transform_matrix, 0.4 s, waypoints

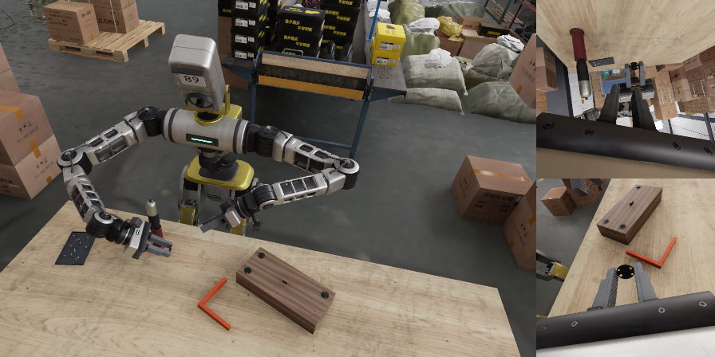R 454 0 184, -22 81 -54, 96 28 4, 25. L 392 108 255, 29 -79 -54, 93 9 36, 19. Base. Camera 1074 384 1077, -75 -11 -65, -20 98 7
right matrix: -0.181 0.959 -0.217 0.454 0.509 0.281 0.814 0.000 0.841 0.037 -0.539 0.184; gripper: 0.025
left matrix: 0.235 0.929 0.287 0.392 0.605 0.092 -0.791 0.108 -0.761 0.359 -0.540 0.255; gripper: 0.019
base: 0.000 0.000 0.000

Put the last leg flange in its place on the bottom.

right matrix: -0.330 0.908 -0.258 0.454 0.073 0.297 0.952 0.040 0.941 0.296 -0.164 0.240; gripper: 0.023
left matrix: -0.215 0.924 0.316 0.403 0.333 0.374 -0.866 0.113 -0.918 -0.081 -0.388 0.250
